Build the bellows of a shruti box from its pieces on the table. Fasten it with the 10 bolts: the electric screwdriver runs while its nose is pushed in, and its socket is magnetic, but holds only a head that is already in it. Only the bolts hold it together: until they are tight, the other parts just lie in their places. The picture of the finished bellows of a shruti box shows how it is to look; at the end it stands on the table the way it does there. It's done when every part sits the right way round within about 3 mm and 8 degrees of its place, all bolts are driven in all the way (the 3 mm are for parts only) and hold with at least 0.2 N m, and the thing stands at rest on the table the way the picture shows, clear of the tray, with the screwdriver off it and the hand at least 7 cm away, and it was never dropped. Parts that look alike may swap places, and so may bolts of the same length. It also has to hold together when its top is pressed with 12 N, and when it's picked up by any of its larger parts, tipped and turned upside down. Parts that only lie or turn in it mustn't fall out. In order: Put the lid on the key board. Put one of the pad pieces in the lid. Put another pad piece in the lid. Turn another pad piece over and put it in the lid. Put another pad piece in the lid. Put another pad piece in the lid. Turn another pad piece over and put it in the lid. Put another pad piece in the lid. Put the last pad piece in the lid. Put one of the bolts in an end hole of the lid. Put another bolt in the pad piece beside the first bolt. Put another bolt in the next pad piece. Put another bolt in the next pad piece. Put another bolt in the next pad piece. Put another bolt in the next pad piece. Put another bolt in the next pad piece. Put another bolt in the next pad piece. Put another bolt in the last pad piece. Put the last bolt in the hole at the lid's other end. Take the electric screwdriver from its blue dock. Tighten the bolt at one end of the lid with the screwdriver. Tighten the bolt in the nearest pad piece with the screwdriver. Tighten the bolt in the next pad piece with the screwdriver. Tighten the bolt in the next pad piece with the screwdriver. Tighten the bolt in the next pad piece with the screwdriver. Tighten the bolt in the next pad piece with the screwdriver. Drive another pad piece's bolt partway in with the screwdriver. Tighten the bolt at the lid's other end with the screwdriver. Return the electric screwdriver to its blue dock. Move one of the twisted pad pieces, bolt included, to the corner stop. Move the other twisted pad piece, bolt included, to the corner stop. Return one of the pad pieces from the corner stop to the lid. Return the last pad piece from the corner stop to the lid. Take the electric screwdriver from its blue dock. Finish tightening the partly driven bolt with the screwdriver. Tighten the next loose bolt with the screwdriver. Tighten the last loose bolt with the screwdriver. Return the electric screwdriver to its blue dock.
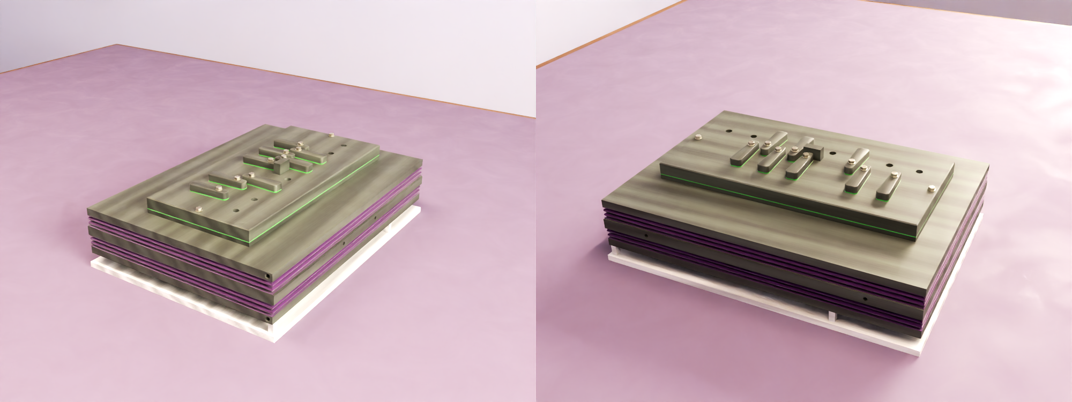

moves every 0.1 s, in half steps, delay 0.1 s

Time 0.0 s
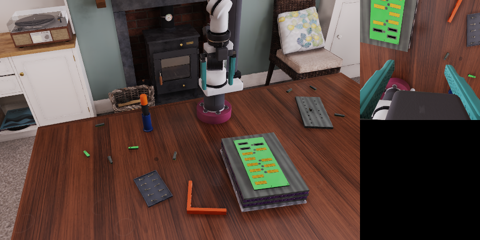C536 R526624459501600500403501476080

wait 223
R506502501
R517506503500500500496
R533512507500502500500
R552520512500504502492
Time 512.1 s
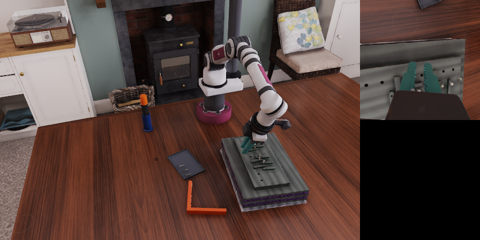C536 R541676440487592538499461592012

R410512520519492451500
R412524522510492450500
R417532523504494447500
R422542522498494448500
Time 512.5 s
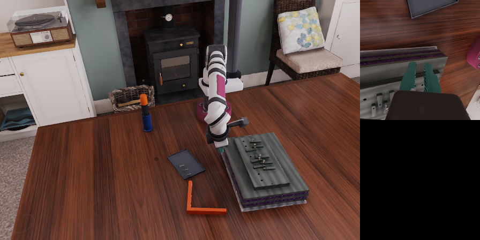C536 R522680444519585549477456587012

R424552522490496449500
R426560522484498452500
R430564519479498455500
R435562514476500461500
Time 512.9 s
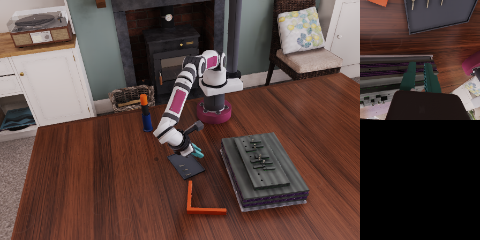C536 R504693449553574541460479589012

R443556513477502467500
R459550510482502476500
R475540508488500486500
R488526504
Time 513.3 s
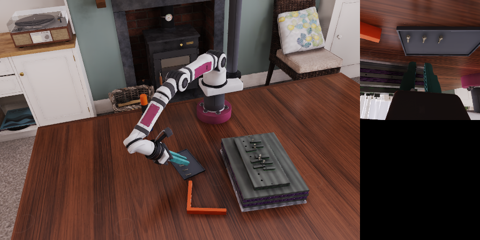C536 R495704452568567531459500591012

R496516499498500500500
R500508498
hold
hold
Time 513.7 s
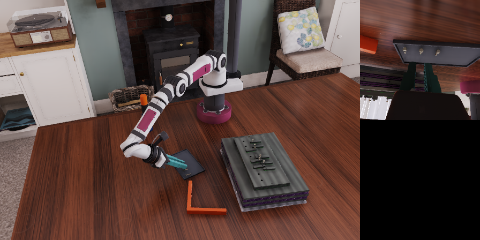C536 R494706452568567530459501591012

hold
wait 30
R500502500
R500508500
R498512500
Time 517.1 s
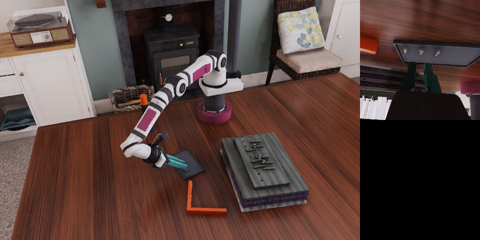C536 R494706452568567530459500591012

R498516500
R500518500
R500516500
R500514498
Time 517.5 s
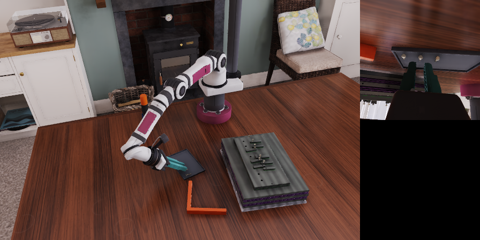C536 R494710452568567530459500591012

R500510498
R500506500
R500506500
hold
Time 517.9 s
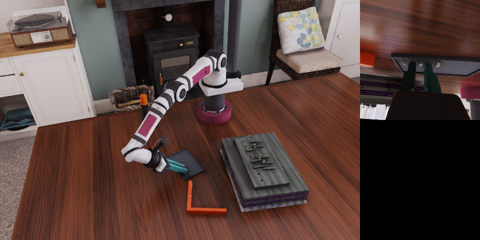C536 R494712452568567530459500591012

hold
hold
R500502500500500500488
hold
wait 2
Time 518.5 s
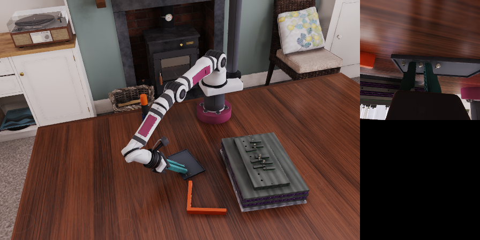C536 R494712452568567530459500591006

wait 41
R500500500
R500494498
R502484498496498499500
R508470497491492497500
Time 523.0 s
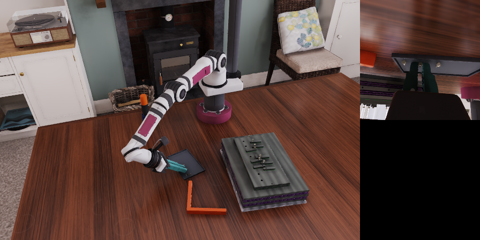C536 R495709451568567529458503591006

R517458493483482495500
R529448489472470492500
R540440486464462489500
R550438480457456486500
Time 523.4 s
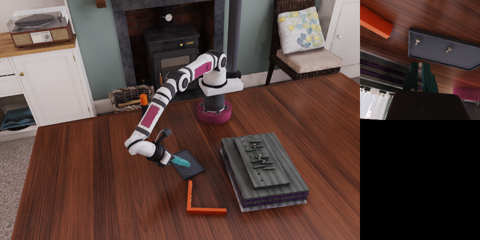C536 R502698448565570529439525575006

R555440477455450485500
R555444477453448485500
R555448477453448485500
R555450477453448483500
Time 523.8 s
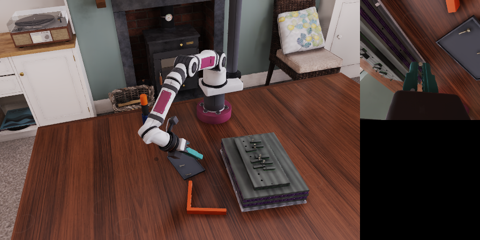C536 R513687444562573529423550539006

R555454479453448485500
R558462481451450485500
R558470483453450485500
R558474483453448485500
